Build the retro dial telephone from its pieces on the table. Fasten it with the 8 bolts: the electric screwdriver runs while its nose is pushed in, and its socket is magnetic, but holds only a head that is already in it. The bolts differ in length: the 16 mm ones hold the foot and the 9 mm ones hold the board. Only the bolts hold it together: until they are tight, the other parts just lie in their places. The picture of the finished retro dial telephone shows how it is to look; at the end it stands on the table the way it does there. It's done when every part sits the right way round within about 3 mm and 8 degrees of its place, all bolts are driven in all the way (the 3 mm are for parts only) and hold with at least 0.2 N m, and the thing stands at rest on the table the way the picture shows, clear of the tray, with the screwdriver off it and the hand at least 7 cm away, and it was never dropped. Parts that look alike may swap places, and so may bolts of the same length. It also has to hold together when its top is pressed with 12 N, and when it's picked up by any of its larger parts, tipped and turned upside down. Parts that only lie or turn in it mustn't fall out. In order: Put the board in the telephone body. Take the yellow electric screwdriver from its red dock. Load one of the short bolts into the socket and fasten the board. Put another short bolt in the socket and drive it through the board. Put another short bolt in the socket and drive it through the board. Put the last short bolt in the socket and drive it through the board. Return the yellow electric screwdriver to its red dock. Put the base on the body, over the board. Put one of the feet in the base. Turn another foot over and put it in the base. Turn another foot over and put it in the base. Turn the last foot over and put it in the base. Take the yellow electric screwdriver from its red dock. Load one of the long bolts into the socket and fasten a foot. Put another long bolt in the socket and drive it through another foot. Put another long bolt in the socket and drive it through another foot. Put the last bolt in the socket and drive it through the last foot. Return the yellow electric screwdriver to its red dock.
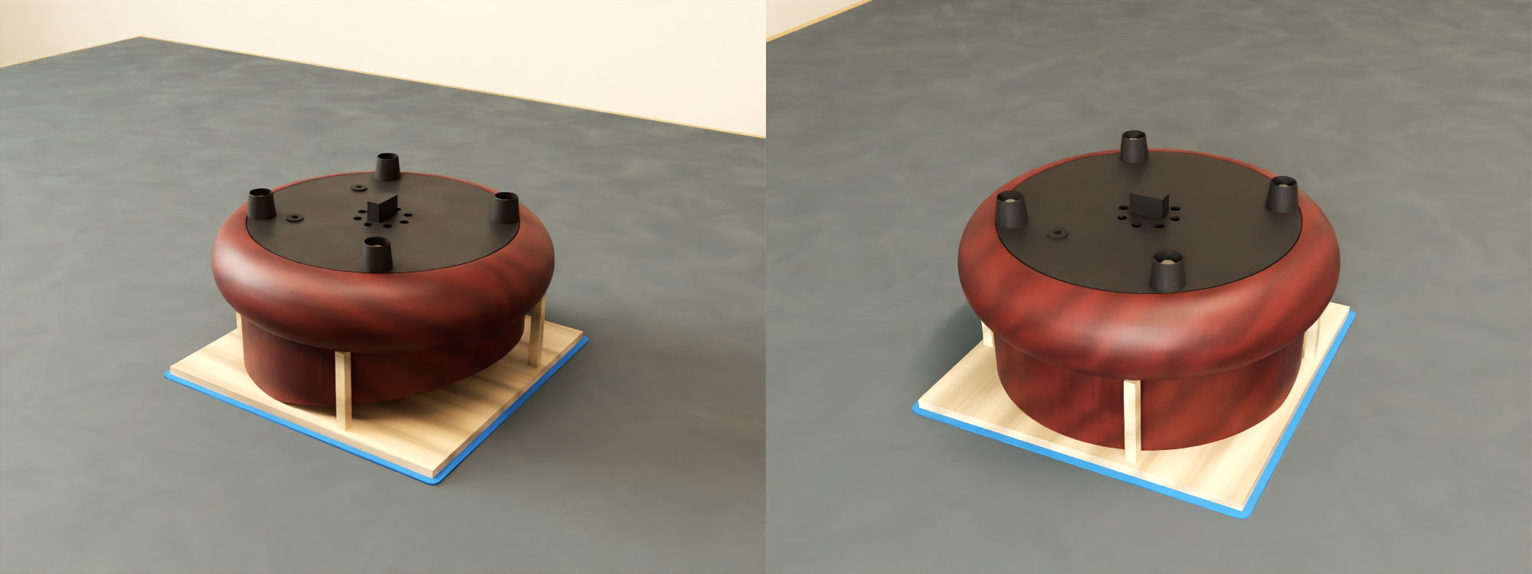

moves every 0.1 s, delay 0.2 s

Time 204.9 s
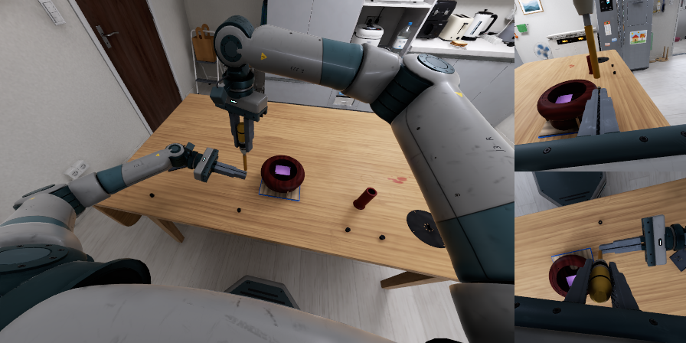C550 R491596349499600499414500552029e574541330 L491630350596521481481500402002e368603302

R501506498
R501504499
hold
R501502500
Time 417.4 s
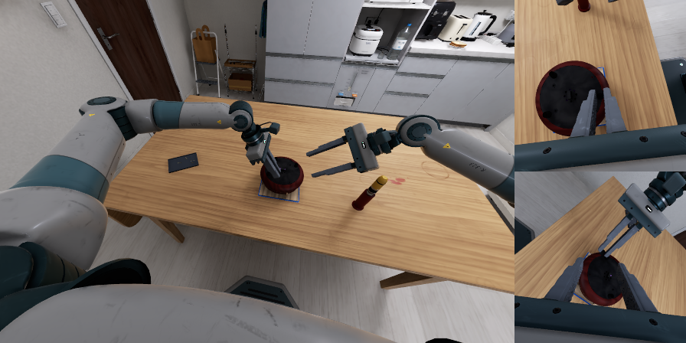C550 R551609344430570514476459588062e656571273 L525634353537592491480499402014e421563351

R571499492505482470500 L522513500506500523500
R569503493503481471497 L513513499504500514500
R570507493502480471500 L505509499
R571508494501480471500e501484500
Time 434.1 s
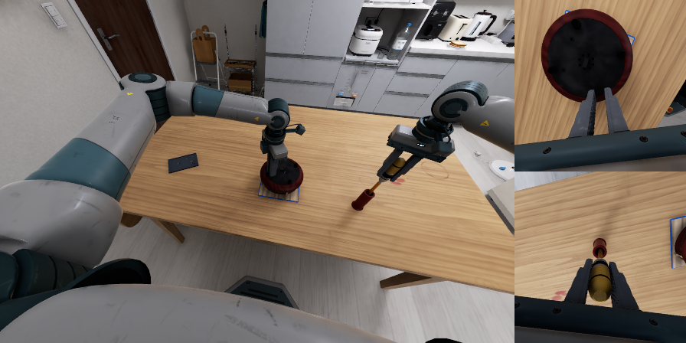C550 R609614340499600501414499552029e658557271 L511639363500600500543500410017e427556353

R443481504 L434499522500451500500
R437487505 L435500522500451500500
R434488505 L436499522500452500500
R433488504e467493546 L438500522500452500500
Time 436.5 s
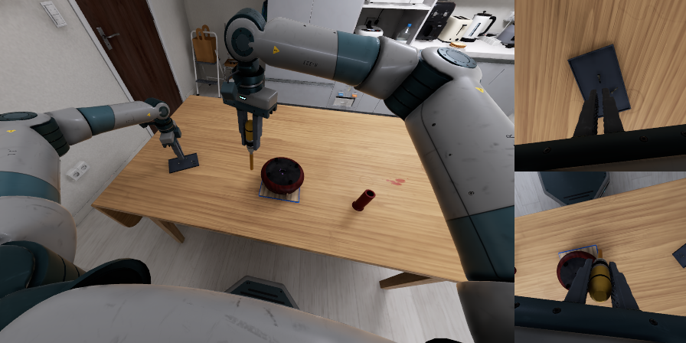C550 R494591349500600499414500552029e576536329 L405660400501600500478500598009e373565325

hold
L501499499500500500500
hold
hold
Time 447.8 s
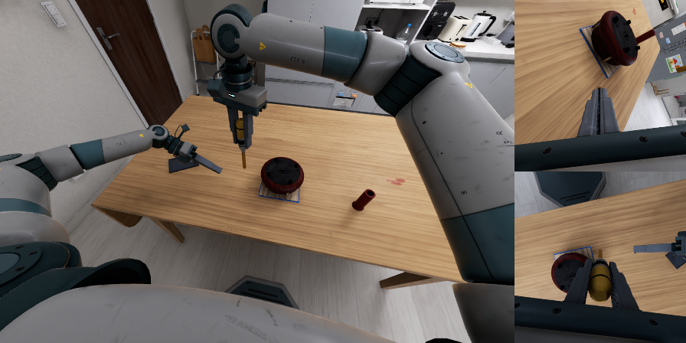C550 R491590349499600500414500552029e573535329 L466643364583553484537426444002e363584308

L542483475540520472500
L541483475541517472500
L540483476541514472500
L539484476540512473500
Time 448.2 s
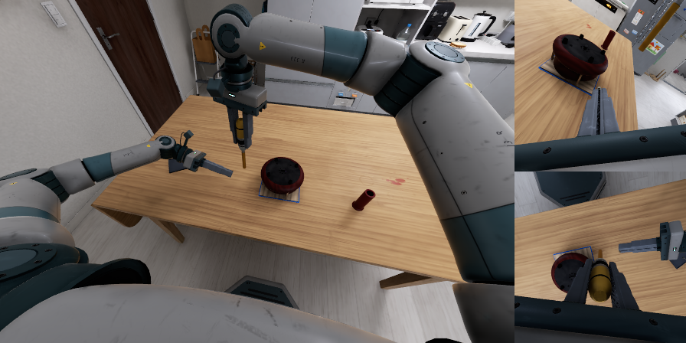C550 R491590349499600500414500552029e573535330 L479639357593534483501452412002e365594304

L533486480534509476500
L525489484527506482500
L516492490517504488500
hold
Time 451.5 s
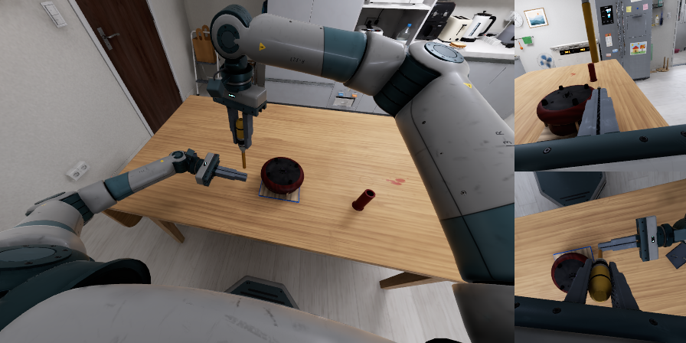C550 R491591350500600500414500552029e573536330 L492633349598512481481500402002e371609299

R503523498
R503519498
R502513498
R501508498
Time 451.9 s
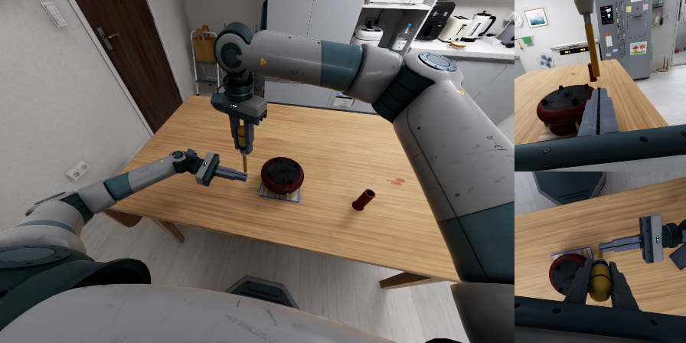C550 R491598350500600501414499552029e574540330 L492634349598512481481500402002e371609299

R501504498
R501502499
R501501499
R501501500
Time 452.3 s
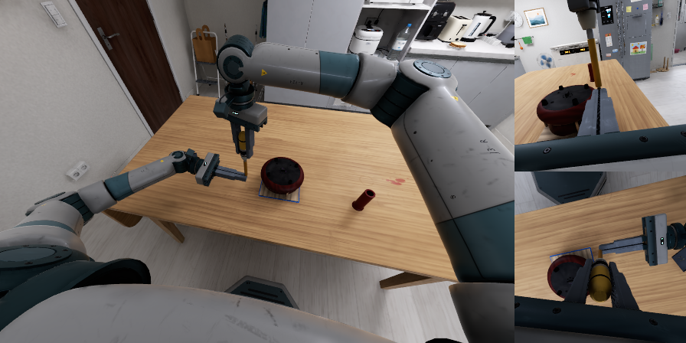C550 R492601349500600501414499552029e574542330 L492633349598511481481500402002e371609299

R500500500
R499500499
R499499498501500500500
R500499497
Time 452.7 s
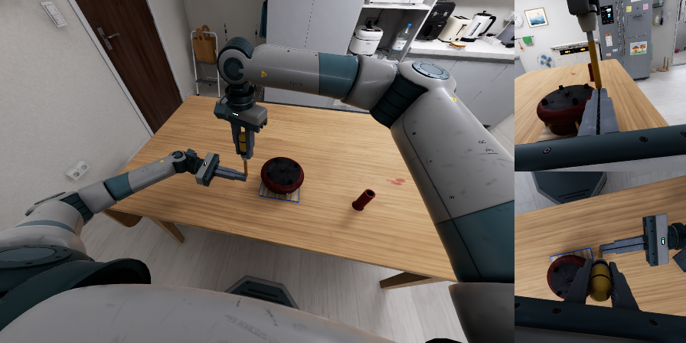C550 R492602350500600500414500552029e574542330 L492634350598512481481500402002e371609299

R501499497
R503499497
R503499499
R502500499 L501498499
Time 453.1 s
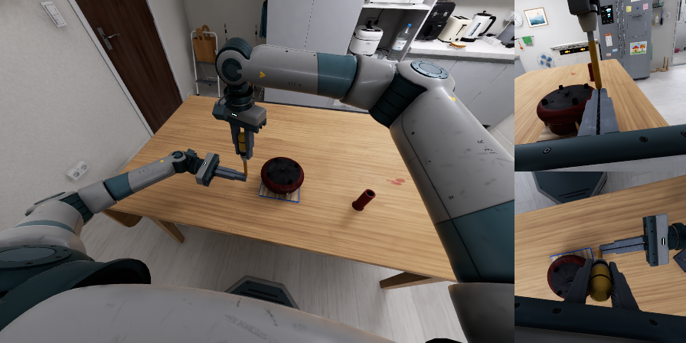C550 R491602349500600501414500552029e574542330 L492634349597512481481500402002e371609299

R501502499
R500504499
R500505499
R500505499
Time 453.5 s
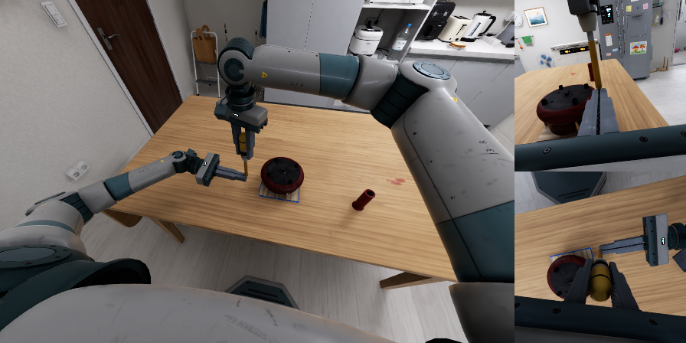C550 R492602349500600501414499552029e575543330 L492634349597512481481500402002e371609299

hold
hold
hold
R501500498
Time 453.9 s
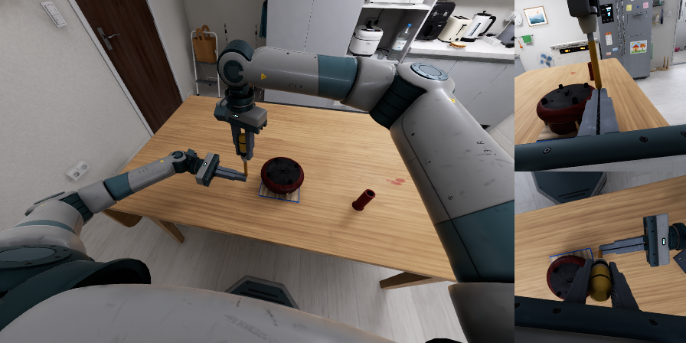C550 R491603350500600501414500552029e574543330 L492634349597512481481500402002e371609299

R501498498
R501496498
hold
hold
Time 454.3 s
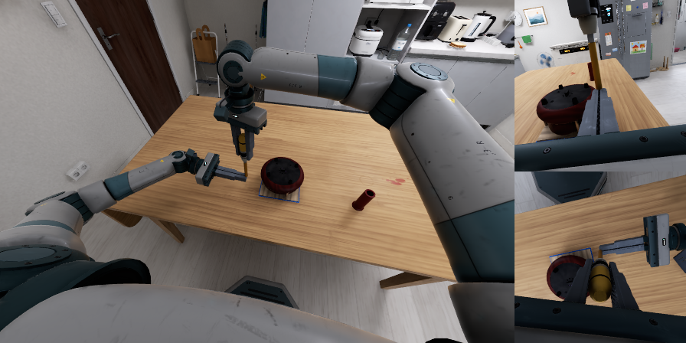C550 R491603349500600501414500552029e574543330 L492634350597512481481500402001e371609299

R501499499
hold
hold
hold
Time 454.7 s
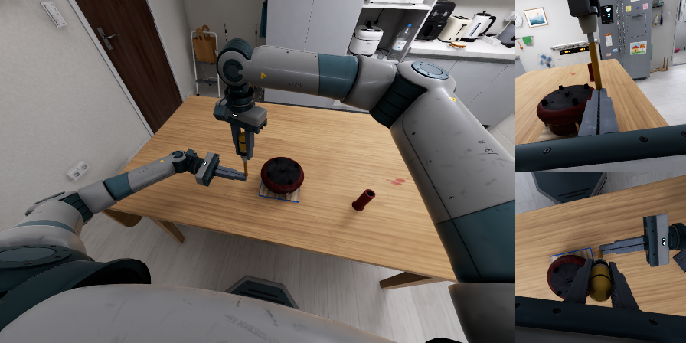C550 R492602349500600501414500552029e574542330 L492633350597512481481500402001e371609299

hold
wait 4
L501499498500500500515
L501499498500500500507e500498502
hold
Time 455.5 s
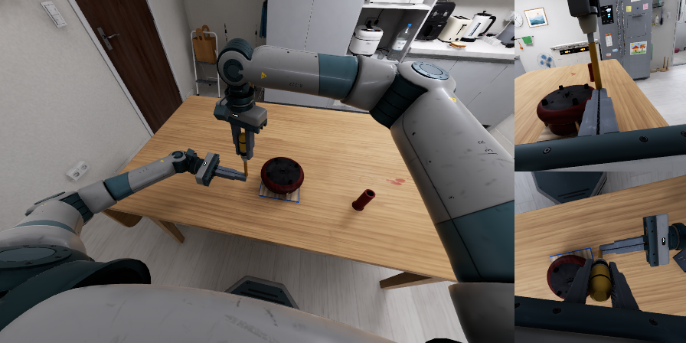C550 R492602350500600501414499552029e574543330 L492633349597512481481500402015e371609299

hold
L500499499500500500507
hold
hold
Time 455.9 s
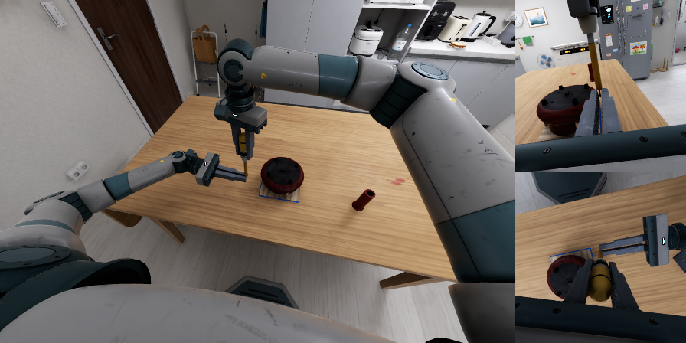C550 R492603349500600501414500552029e574543330 L492634349598512481481500402014e371608300

hold
R501497498
R501494498
R501489499
R501483499
R501480499
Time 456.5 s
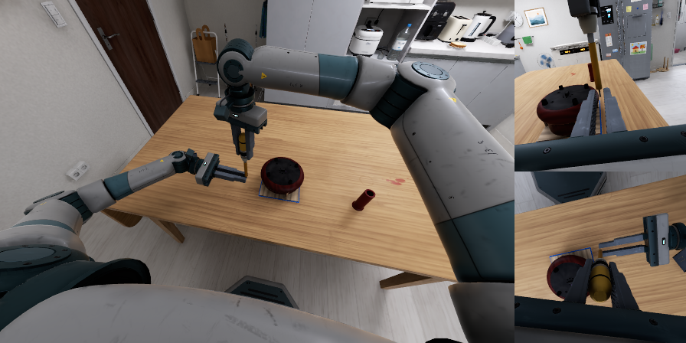C550 R492602349500600501414499552029e574542330 L492634349597512481481500402014e371608300

R501481498
R501486498
hold
R501495499
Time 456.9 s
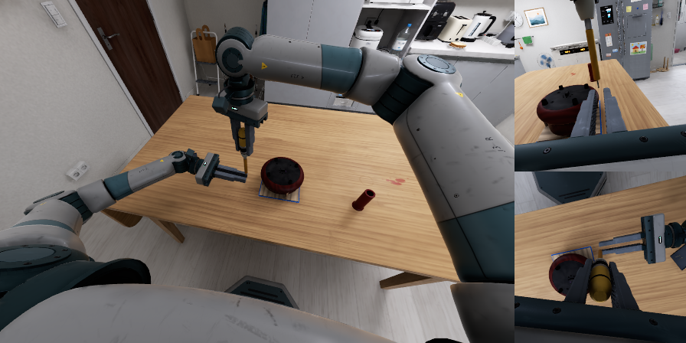C550 R492597349500600501414499552029e574539330 L492634349597512481481500402014e371608300

hold
hold
hold
hold
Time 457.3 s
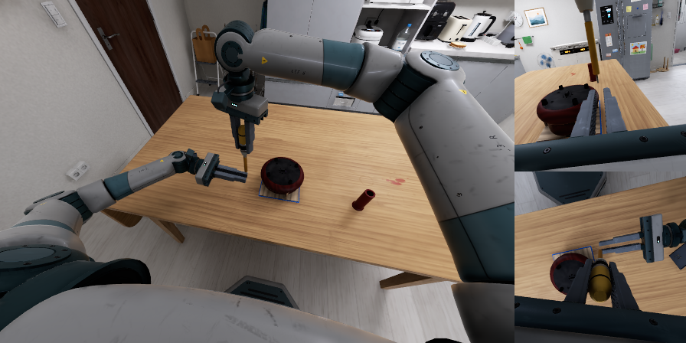C550 R492596349500600501414499552029e574538330 L492634349597512481481500402014e371608300

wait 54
R502499500 L500498499
R506501502 L496498500
R514505507 L489497501
R525511514 L480498505497499502500
R536517520 L472499509492498506500
R544521525 L469502514482496512500
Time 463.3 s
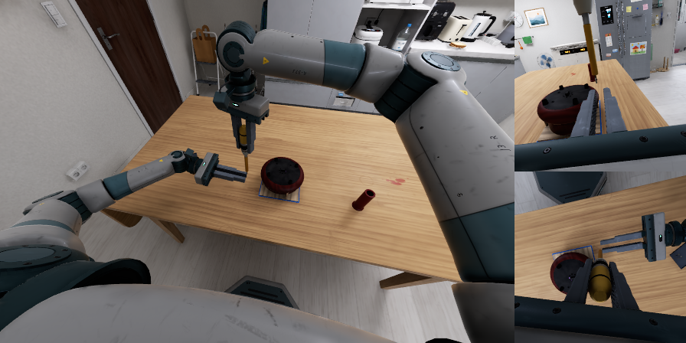C550 R494597351500600501414499552029e577540330 L490633350597512481481499402014e369607299

R547523526 L469506518473494518503
R542524524 L471510521466491523500
R534523519 L472512523461488526494
R522520511500500499500 L472513524460485528500
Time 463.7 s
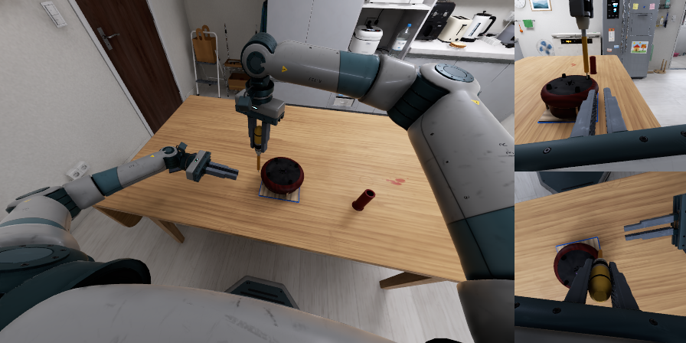C550 R507604359500600501414499552029e587545328 L480634354596520482487478403017e365599301

R512514505 L471513524459482529500
R505508501 L471513524460479529500
L471513524461477528500
L471513524463475528500
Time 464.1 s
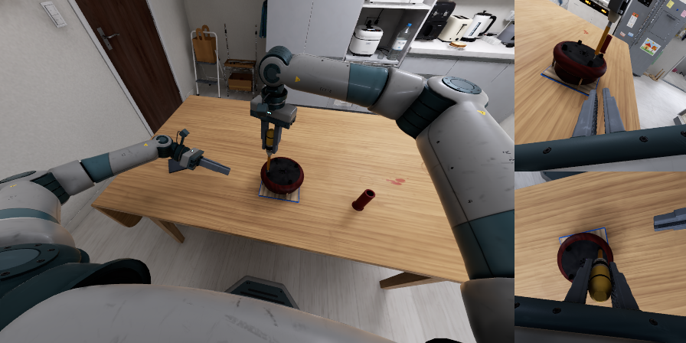C550 R513610363500600501414500552029e591548327 L471639362590540483513438423011e363589306

L472512525464473528500e505473519
L471512525465470528503
L471512525467468527500
L470513524469466527500
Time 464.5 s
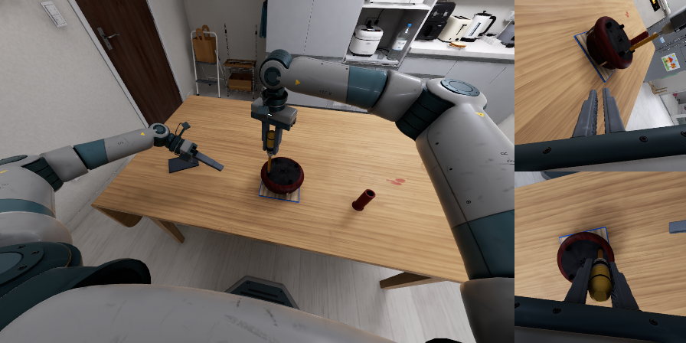C550 R514611363500600501414500552029e591549327 L462643370579559485550423461011e364580311

L470512525471464526495
L470511525472462526500
L470511525474461526500
L469511525476459525500
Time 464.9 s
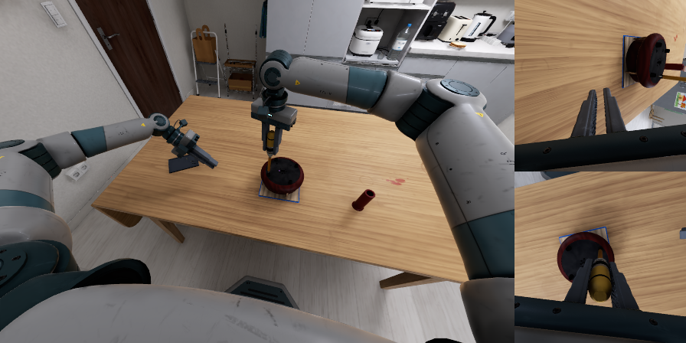C550 R514611363500600501414500552029e591549327 L453648378565575488576436511008e366574316

L469510525479458525500
L469510525481456524500
L470510525484455524500
L469510525486454524500
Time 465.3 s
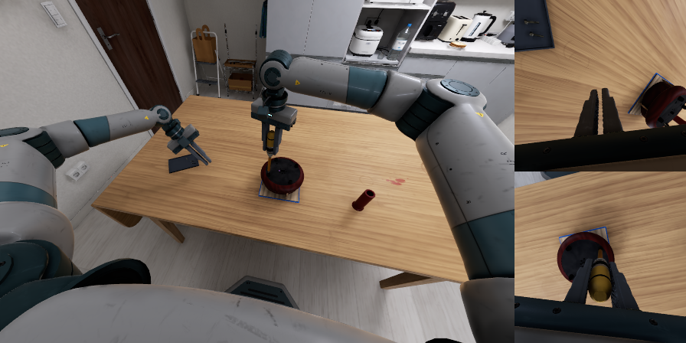C550 R514611363500600501414500552029e591549327 L443652386548587491574466558008e370570321

L470510525488453523500e520488520
L468509526491452522500
L469508525494452522500
L469508524496453521500
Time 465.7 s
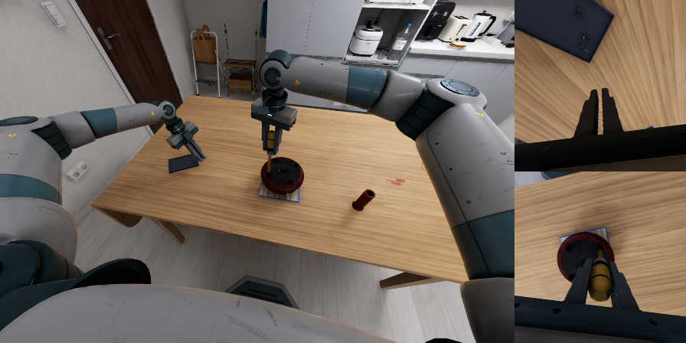C550 R514611363500600501414500552029e591549327 L433656394528596495540493591008e374566326

L472507522498455519500
L477506518500463515500
L484503513501473512500
L490501507
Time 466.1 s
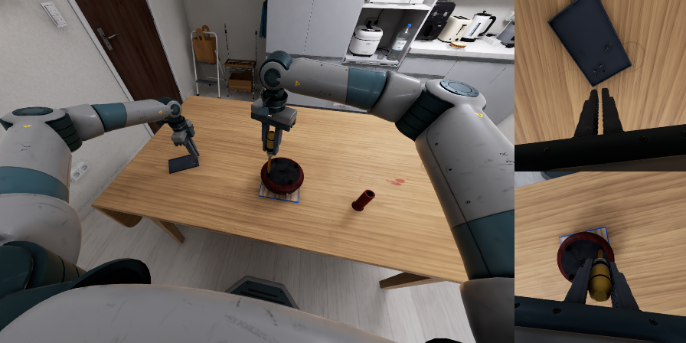C550 R514612363500600501414500552029e591549327 L423659402509600498491502600008e380565331

L496500502500493504500
hold
hold
hold
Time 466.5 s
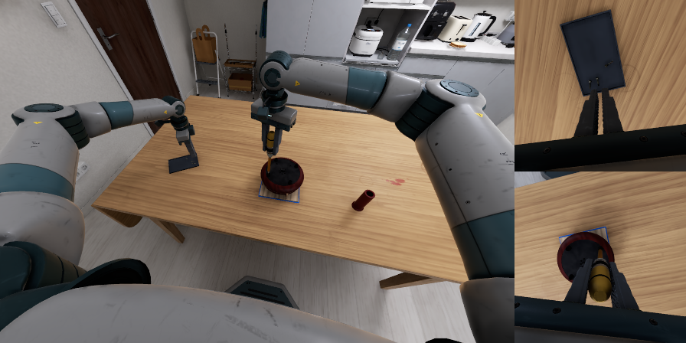C550 R514612363500600501414500552029e591549327 L420660405501600500473501596008e382565332

hold
hold
hold
hold
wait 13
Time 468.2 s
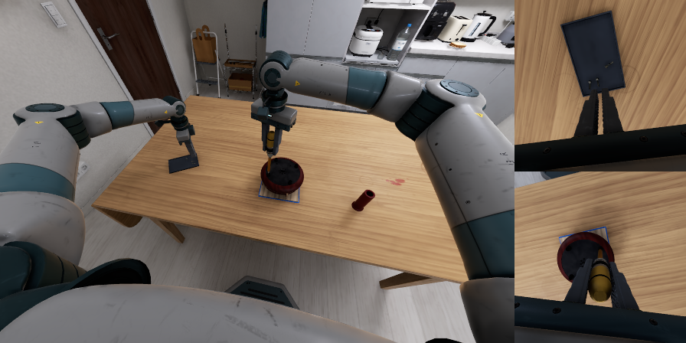C550 R514612363500600501414500552029e591549327 L420660405501600499473501596008e382565333

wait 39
R501500499
R501501499
R502504499
R502506499
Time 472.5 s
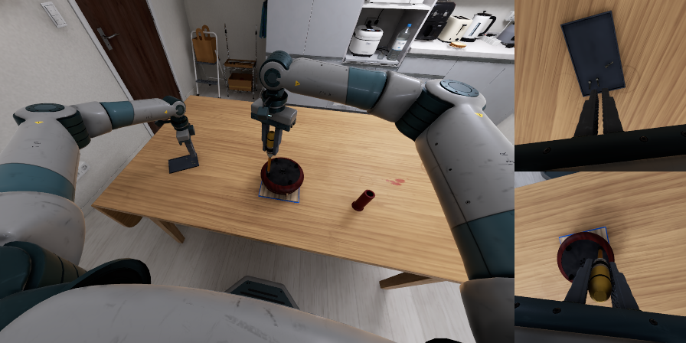C550 R514612363500600501414500552029e591549327 L420660405501600499473501596008e382565333

R502506499
R501505498
R501503498
R500502498
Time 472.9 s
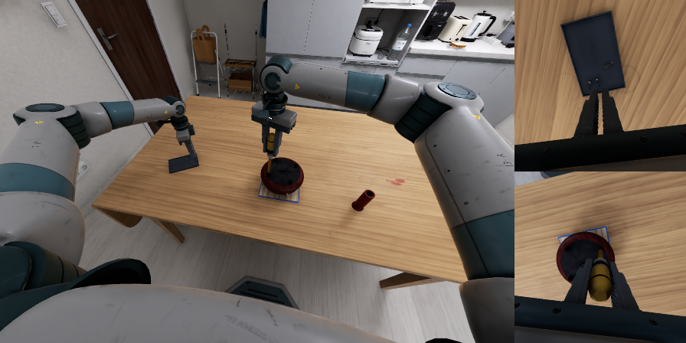C550 R514614363500600501414500552029e591550327 L420660405501600499473501596008e382565333

R501501499
R500501499
hold
hold
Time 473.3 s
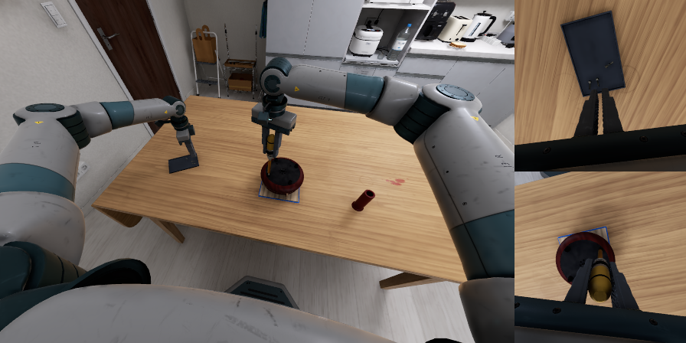C550 R514615363500600501414500552029e591551327 L420660405501600499473501596008e382565333

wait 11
R501499498
R501500498
R501501498
R501502499
hold
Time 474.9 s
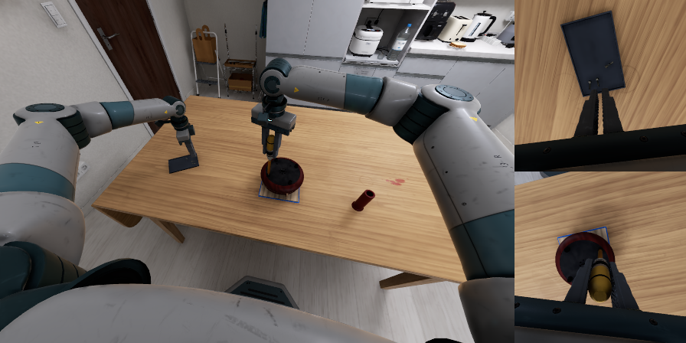C550 R514616363500600501414500552029e591551327 L420660405501600499473501596008e382565333

R501501499
hold
R501500499
hold
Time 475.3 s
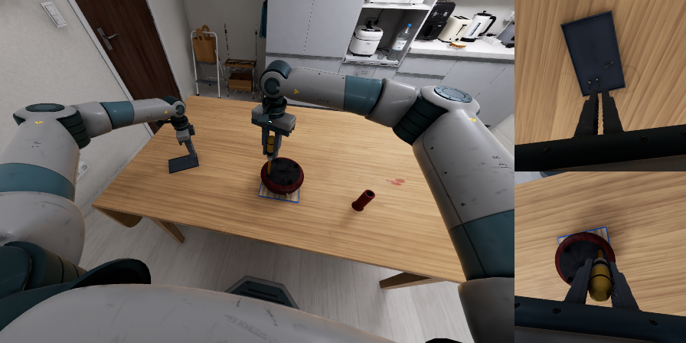C550 R514617363500600501414500552029e591552327 L420660405501600499473501596008e382565333

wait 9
R501500498
R501502498
R501504498
R501505498
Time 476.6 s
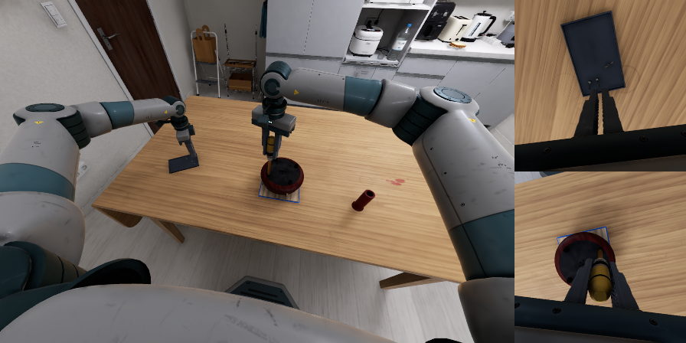C550 R514617363500600501414500552029e591552327 L420660405501600499473501596008e382565333

hold
R501504499
hold
R501504498
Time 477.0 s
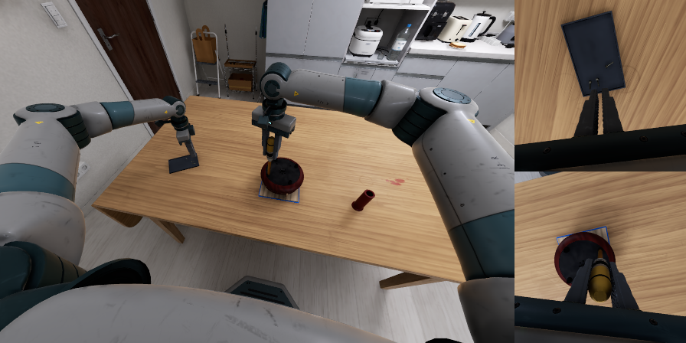C550 R514618364500600501414500552029e591553328 L420660405501600499473501596008e382565333

R501504498
R501505498
hold
hold
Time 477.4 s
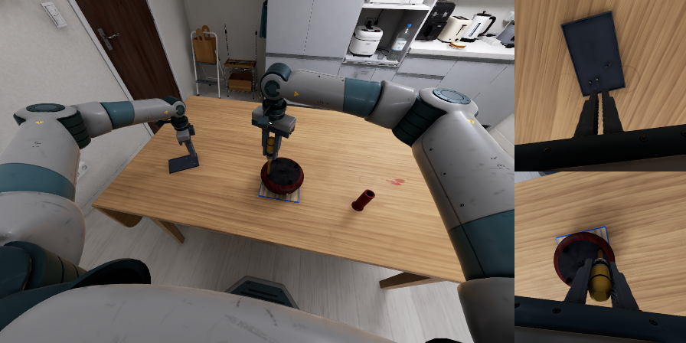C550 R514618364500600501414499552029e591553328 L420660405501600499473501596008e382565333

hold
R501504499
hold
R501505499
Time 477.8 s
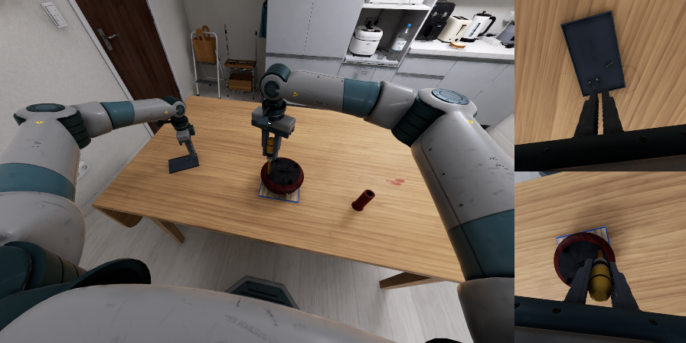C550 R514618364500600501414500552029e591553328 L420660405501600499473501596008e382565333

hold
hold
hold
hold
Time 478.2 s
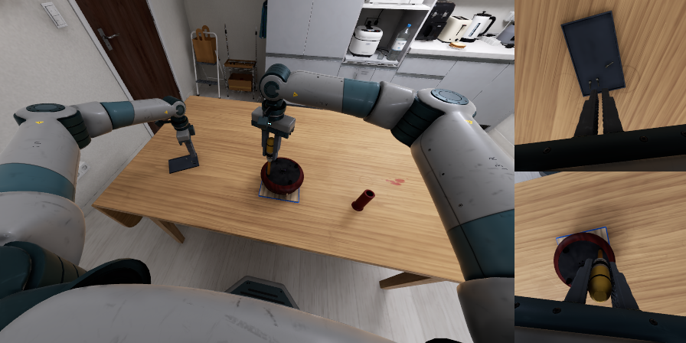C550 R514619364500600501414500552029e591553328 L420660405501600499473501596008e382565333

R502504498
R502505498
hold
hold
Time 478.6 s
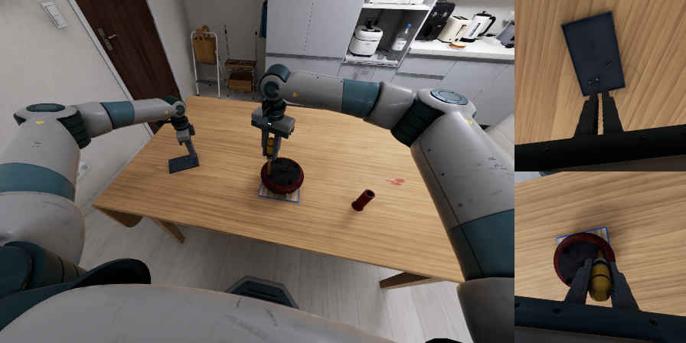C550 R514619364500600501414500552029e591553328 L420660405501600499473501596008e382565333

hold
hold
hold
R501504499
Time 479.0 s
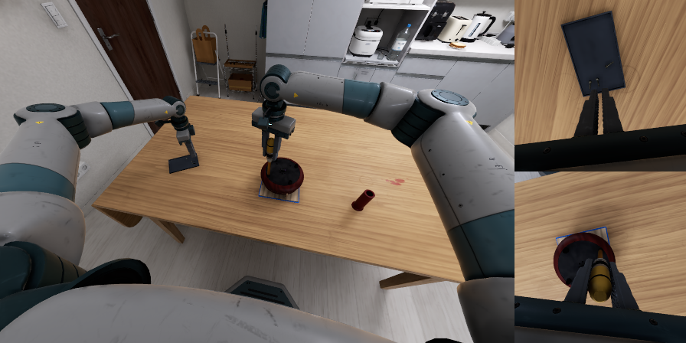C550 R514619364500600501414500552029e591554328 L420660405501600499473501596008e382565333

R501505499
hold
hold
hold
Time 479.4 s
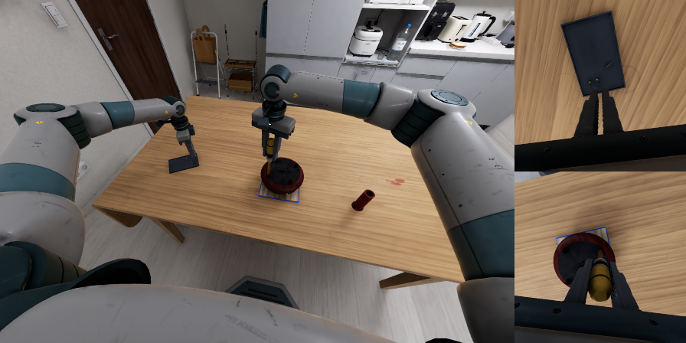C550 R514619364500600501414500552029e591554328 L420660405501600499473501596008e382565333

hold
hold
R502505498
hold
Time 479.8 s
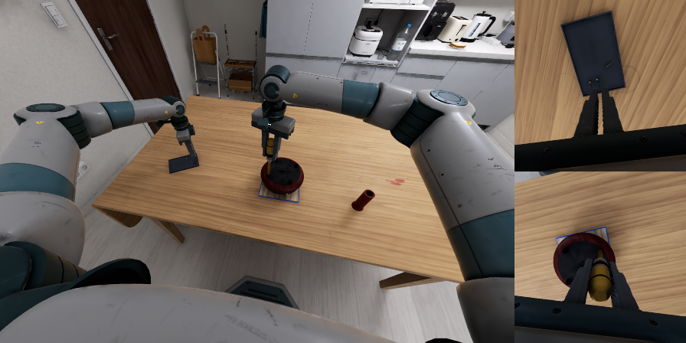C550 R514619364500600501414500552029e591554328 L420660405501600499473501596008e382565333

hold
R501505499
R501505499
hold
